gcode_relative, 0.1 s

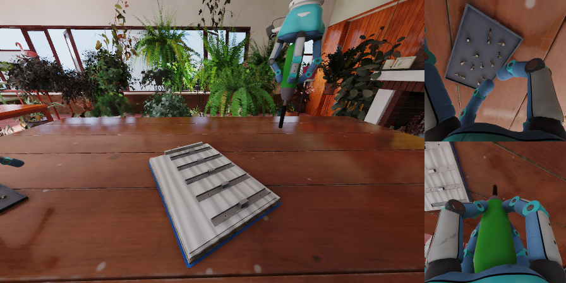R 426 -358 245, 0 0 -100, -70 -71 0, 27, tips 0 -21 122, 20 0 122, 0 20 123, -21 0 122. L 524 331 62, 0 0 -100, -86 -51 0, 10, tips 0 12 111, 96 0 108, 0 -11 111, -93 0 111. Base. Head -24 25. Camera 162 -37 250, 83 -36 -42, -40 -92 0

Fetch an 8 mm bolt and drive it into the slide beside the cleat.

T1 G91 G1 X0.0 Y0.0 Z0.0 A0.0 B0.0 C0.0 S12.8
T2 G91 G1 X-3.4 Y-0.2 Z-7.8 A-0.1 B-0.2 C-5.5 S10.0
